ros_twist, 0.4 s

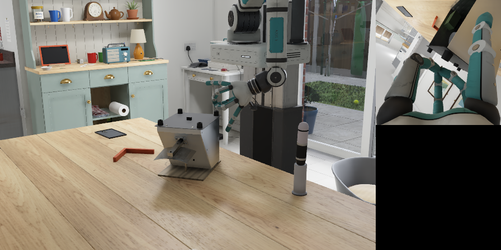R 341 161 229, 61 -65 -44, 79 55 28, 1, tips 0 -8 132, 101 -33 139, 6 6 132, -6 7 133, -95 -31 142. Base. Camera 1339 1481 571, -54 -81 -24, -83 56 -2

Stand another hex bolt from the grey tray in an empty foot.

twist: {linear: {x: 0.000, y: 0.000, z: -0.020}, angular: {x: -0.11, y: -0.11, z: 0.00}}
gripper: {position: 0.000}
thumb: {thumb_x: 0.000, thumb_y: 0.000, thumb_z: 0.000}
index: {index_x: 0.000, index_y: 0.000, index_z: 0.000}
middle: {middle_x: 0.000, middle_y: 0.000, middle_z: 0.000}
ring: {ring_x: 0.000, ring_y: 0.000, ring_z: 0.000}
little: {little_x: 0.000, little_y: 0.000, little_z: 0.000}
cmd_vel: {linear: {x: 0.000, y: 0.000}, angular: {z: 0.000}}
